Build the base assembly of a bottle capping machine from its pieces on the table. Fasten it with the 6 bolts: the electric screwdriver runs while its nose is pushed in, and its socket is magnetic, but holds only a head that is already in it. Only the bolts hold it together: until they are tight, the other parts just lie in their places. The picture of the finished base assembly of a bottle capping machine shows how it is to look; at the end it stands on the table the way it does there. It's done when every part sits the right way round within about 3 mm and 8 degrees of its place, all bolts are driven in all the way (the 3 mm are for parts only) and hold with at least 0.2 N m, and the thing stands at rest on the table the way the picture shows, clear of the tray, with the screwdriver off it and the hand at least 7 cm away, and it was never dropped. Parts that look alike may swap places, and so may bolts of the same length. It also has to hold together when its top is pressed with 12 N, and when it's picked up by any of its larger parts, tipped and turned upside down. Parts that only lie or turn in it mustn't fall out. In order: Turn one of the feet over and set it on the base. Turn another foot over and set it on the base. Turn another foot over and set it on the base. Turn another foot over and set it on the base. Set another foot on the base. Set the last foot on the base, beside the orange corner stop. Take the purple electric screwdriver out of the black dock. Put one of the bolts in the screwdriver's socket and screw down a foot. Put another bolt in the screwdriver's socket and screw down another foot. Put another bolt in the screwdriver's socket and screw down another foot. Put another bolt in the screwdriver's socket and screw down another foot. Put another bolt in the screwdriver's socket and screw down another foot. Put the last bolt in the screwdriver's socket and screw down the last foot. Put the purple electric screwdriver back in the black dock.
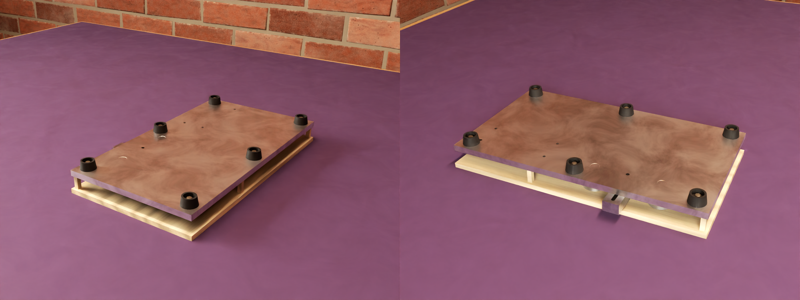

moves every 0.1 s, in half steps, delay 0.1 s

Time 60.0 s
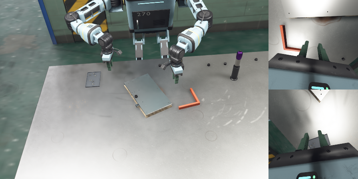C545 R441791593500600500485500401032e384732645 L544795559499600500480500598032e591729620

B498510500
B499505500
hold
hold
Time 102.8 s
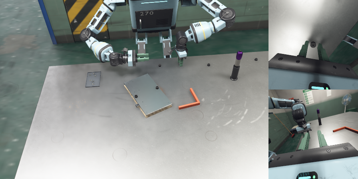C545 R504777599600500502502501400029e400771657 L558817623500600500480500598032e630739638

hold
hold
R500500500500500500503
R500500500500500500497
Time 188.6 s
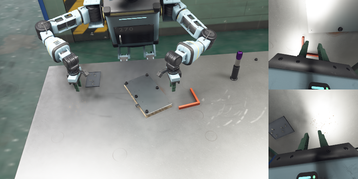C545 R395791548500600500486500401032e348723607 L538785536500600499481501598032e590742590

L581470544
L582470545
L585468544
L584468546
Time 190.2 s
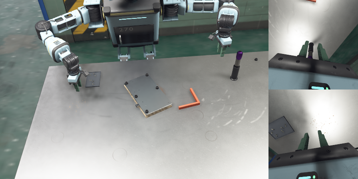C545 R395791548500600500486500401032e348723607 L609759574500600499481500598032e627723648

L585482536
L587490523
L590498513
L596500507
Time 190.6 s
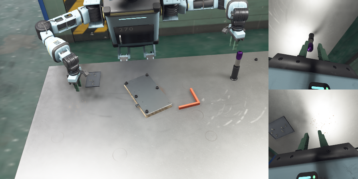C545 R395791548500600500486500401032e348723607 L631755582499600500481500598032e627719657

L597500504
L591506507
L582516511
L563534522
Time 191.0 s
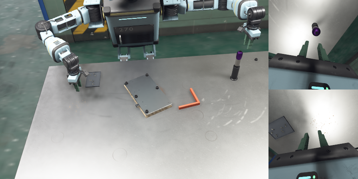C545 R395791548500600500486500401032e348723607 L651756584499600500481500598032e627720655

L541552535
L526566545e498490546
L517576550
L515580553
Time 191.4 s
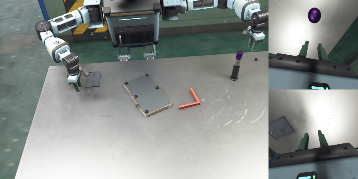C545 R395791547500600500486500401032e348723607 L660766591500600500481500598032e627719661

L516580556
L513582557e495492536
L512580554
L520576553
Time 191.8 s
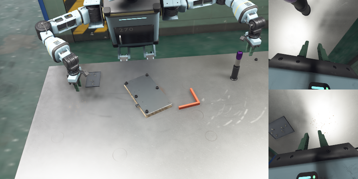C545 R395790548500600500486500401032e348723607 L663787605500600500481500598032e626716670

L531568552
L547554549
L563542549
L571534546
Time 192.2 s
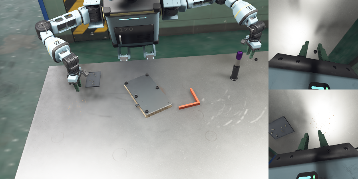C545 R395791548500600500486500401032e348723607 L672801616500600500481500598032e626716671

L572528544
L561522534
L543516522
L524508510
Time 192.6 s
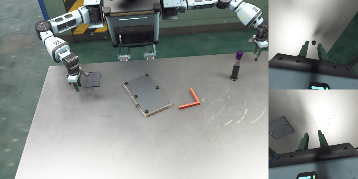C545 R395791548500600500486500401032e348723607 L686807625500600500481500598032e627721665

L510502503
hold
hold
hold
hold
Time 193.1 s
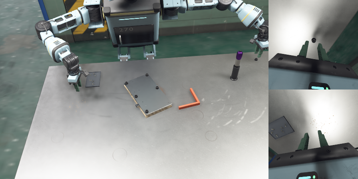C545 R395791548500600500486500401032e348723607 L688807626500600500481500598032e627723662

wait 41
L499504502
L501510503
L501520503
L501532503
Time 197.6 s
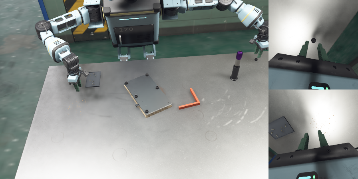C545 R395791548500600500486500401032e348723607 L688809626500600500481500598032e627723662

L501536503
L502530501
L502520501
L500514500
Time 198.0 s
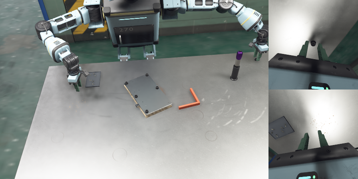C545 R395791548500600500486500401032e348723607 L689816626500600500481500598032e627726658

L500508500
hold
hold
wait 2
L500500500500498500497
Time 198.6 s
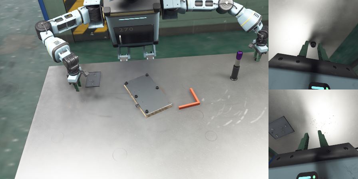C545 R395791548500600500486500401032e348723607 L689817626500600500481500598032e627727657

hold
L500500500500500500497
hold
L500500500500500500497
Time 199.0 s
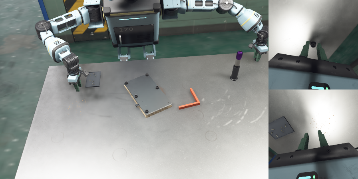C545 R395791548500600500486500401032e348723607 L689817626500600500480500598026e627727657

hold
L500500500500500500497
hold
L500500500500500500497
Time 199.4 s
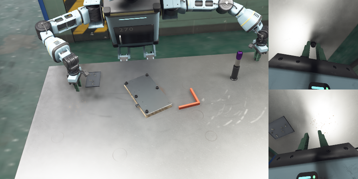C545 R395791548500600500486500401032e348723607 L689817626500600500480500598020e627727657

hold
L500500500500500500497
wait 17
L500492500
L500482500
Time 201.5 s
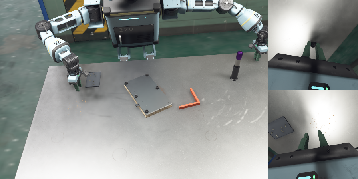C545 R395791548500600500486500401032e348723607 L689817626500600500480500598018e627727657

L500468500
L499456497
L494454486
L486458466
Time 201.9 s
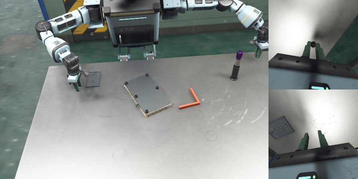C545 R395791548500600500486500401032e348723607 L688809626500600500480500598018e627724661

L476466442
L467474424
L464478413
L466480410
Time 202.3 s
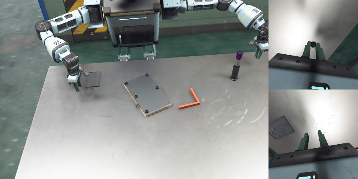C545 R395791548500600500486500401032e348723607 L682802612500600500480500598018e627722661

L466480410
L466480410
L464480409
L464482409e492512442
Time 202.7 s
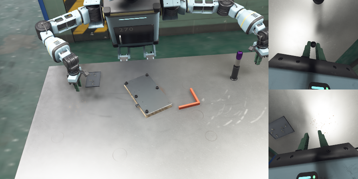C545 R395791548500600500486500401032e348723607 L675797592500600500480500598018e627726652

L464482409
L463480411
L460484412
L462482413
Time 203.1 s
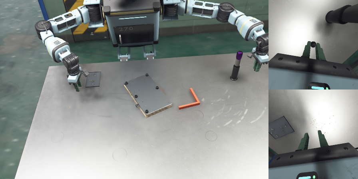C545 R395791548500600500486500401032e348722607 L668794574500600500480500598018e625729638

L458482417e479498433
L451484429
L437486449
L421490470
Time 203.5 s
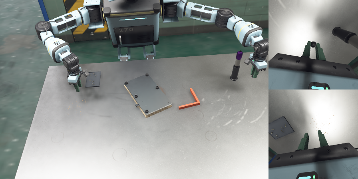C545 R395791547500600500486500401032e348723607 L656789555500600500480500598018e620729624

L410496487
L402498494
L401500496
L402500494
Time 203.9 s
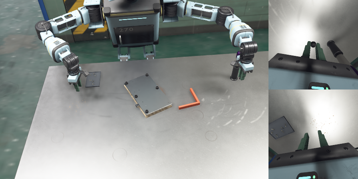C545 R395791548500600500486500401032e348723607 L636788552501600500480501598018e622729627

L400502493
L398506492
L401510487
L401512482
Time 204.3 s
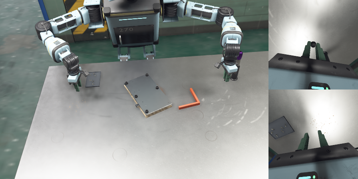C545 R395791548500600500486500401032e348723607 L614789550500600500480501598018e622730627

L404512481e483504464
L406512482
L403514483
L402516485
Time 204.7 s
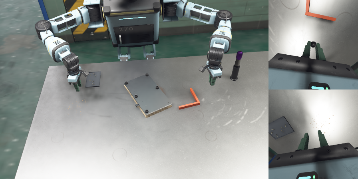C545 R395790547500600500486500401032e348722607 L595791546500600499480501598018e618731620

L403512483
L401516482
L401518482e461510446
L403516483
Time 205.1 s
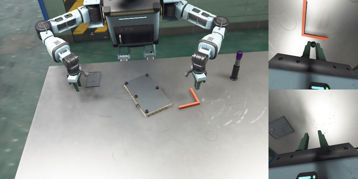C545 R395791548500600500486500401032e348722607 L570795542500600500480500598018e611735609

L403512483
L406512482
L419516482
L433520481
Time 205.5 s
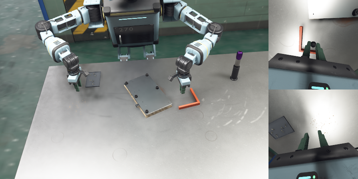C545 R395791548500600500486500401032e348723607 L549799538500600500480500598018e601738598

L448520479
L458518476
L465518477
L466518478
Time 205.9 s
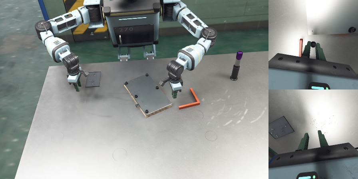C545 R395791548500600500486500401032e348723607 L539802534500600500480500598018e591741590

L474514484
L483510489
L492504494
hold
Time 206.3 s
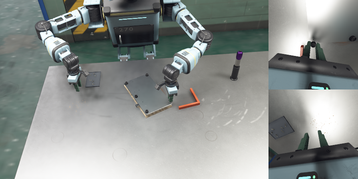C545 R395791548500600500486500401032e348723607 L533806530500600500480500598018e585742587

hold
L500500500
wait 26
L498500499
L495504497
L492506498
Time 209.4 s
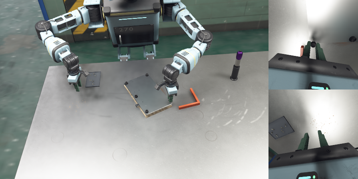C545 R395791548500600500486500401032e348723607 L532806530500600500480500598018e585742587

L494508499
L495508497
L495506497
L496506498
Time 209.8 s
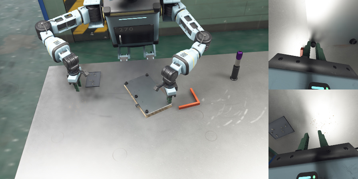C545 R395791548500600500486500401032e348723607 L531807529500600500480500598018e583743586

L498508499
L498508499
L498506499
L500508500
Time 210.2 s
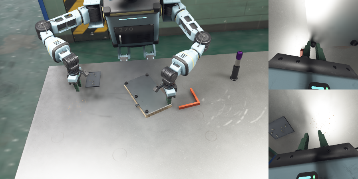C545 R395791548500600500486500401032e348723607 L530809529500600500480500598018e582744586

L500508500
L500500500
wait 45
L500500500500500500514
hold
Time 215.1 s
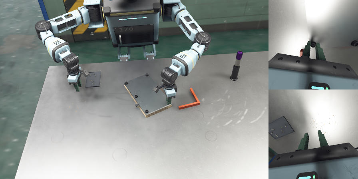C545 R395791548500600500486500401032e348723607 L530809529500600500480500598018e582744586

hold
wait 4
L500498500
L499494502
L499482502
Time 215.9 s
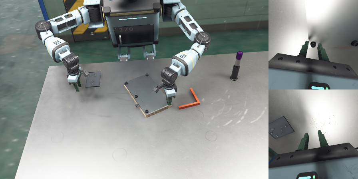C545 R395791548500600500486500401032e348723607 L530809529500600500480500598032e582744586

L500470500
L502454501
L502446501
L500452500
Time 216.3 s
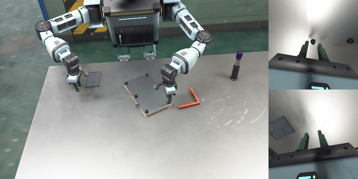C545 R395791548500600500486500401032e348723607 L530803529500600499480500598032e583741586

L500464500
L500482500
hold
hold
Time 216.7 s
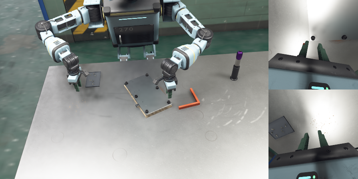C545 R395791548500600500486500401032e348723607 L530795529500600499480500598032e584738585

hold
hold
B499498500
B496492500
B493485500
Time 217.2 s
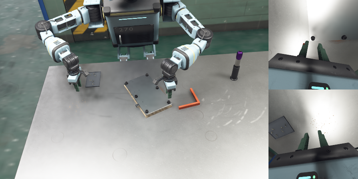C545 R395791548499600500486500401032e348723607 L530795529500600500480500598032e584738585

L496498503 B490478500
B487473500
B485469500
B485467500
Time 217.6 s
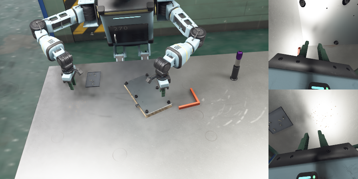C545 R384791552500600500486500401032e339723611 L519795534500600500480500598032e575738589

B485468500
B485470501
B487472501
B489477500
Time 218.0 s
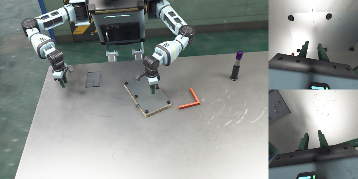C545 R371791558500600500486500401032e324723617 L506795540500600500480500598032e560738596

B492484500
B495490500
hold
hold
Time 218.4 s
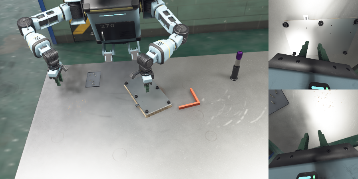C545 R363791562500600500486500401032e316723621 L498795544500600500480500598032e552738599

hold
hold
hold
hold
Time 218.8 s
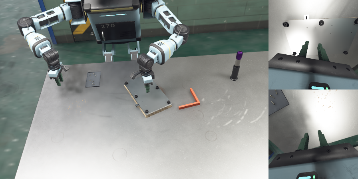C545 R364791561500600500486500401032e316723620 L499795543500600500480500598032e552738599

hold
hold
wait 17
R504502505500500500540 L506498501500500500528
R516504513500500500540 L520494506
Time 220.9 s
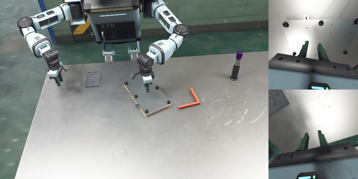C545 R363791561500600500486500401032e316723621 L499795543500600500480500598032e552738599

R534508525500500500540 L537488511
R556512539500500500540 L557482516
R570518548500500500540 L573478520
R578520554500500500528 L585474524
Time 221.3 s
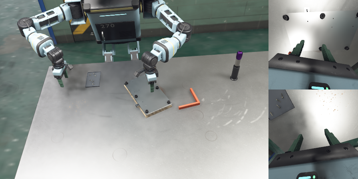C545 R369792565500600500486500401075e317723620 L505793545500600500480500598060e559737603

R579520560 L586472525
R577520563e526506468 L585470524
R576520562 L585470522
R576520562 L590470522
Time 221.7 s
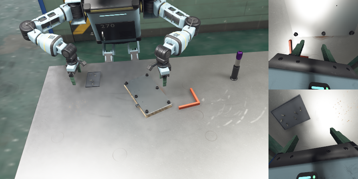C545 R388797580499600500486500401110e321726614 L525786551500600499480501598060e572733613

R574518561 L591472525
R571516558500502500500 L586474525
R562514550e549514458 L585474524
R545510535 L586474525
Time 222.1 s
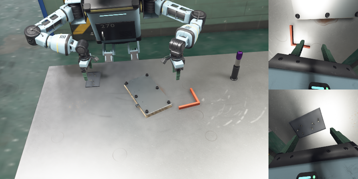C545 R405801593499600499485499401110e330730604 L545780556500600499480501598060e581730625

R525506517 L586472525
R510502507 L587472523
R502500501 L587474523
L585474522
